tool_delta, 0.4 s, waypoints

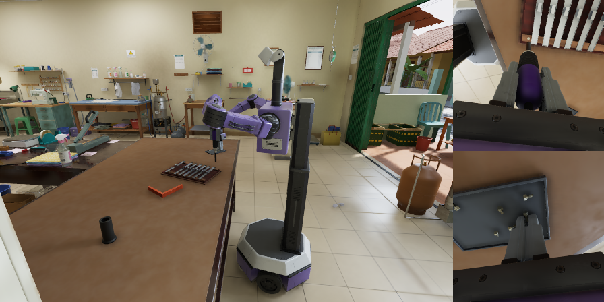R -48 563 1694, 11 98 -14, 77 0 63, 4. L -70 355 1276, 0 100 1, -87 0 50, 30. Base. Camera 581, 0 33 95, 100 0 0

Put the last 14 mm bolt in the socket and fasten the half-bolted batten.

R503500499500500500496 L500500499500500500470 B500500500
